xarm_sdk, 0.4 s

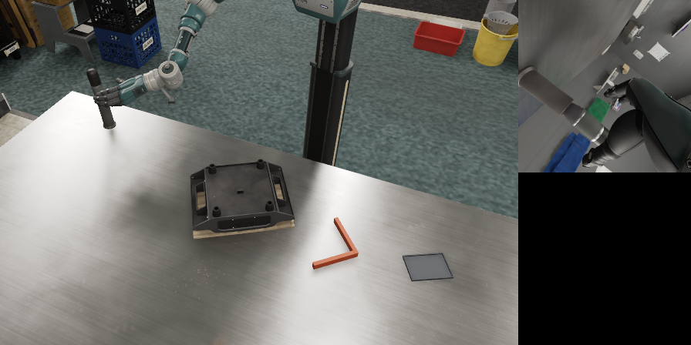R 542 -490 158, 27 -95 -12, 94 29 -17, 96, tips 15 -12 123, 21 102 125, 4 106 125, -12 107 121, -28 103 103. Base. Camera 1189 666 1010, -55 -44 -71, -62 78 1
arm.set_servo_cartesian([541.8, -490.4, 157.8, -125.8, 77.7, 160.5])
arm.set_gripper_position(850)
arm.move_thumb(14.8, -12.1, 122.7)
arm.move_index(20.8, 101.7, 125.5)
arm.move_middle(3.6, 106.4, 125.1)
arm.move_ring(-12.3, 106.7, 121.4)
arm.move_little(-27.7, 102.8, 103.1)
base.move(0.0, 0.0, 0.0)

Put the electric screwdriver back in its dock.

arm.set_servo_cartesian([531.0, -458.9, 190.0, -125.3, 77.7, 161.0])
arm.move_thumb(14.9, -12.2, 122.6)
arm.move_index(20.9, 106.3, 123.8)
arm.move_middle(3.7, 106.6, 125.1)
arm.move_ring(-12.4, 106.7, 121.3)
arm.move_little(-28.0, 104.5, 102.0)
base.move(0.0, 0.1, 0.0)
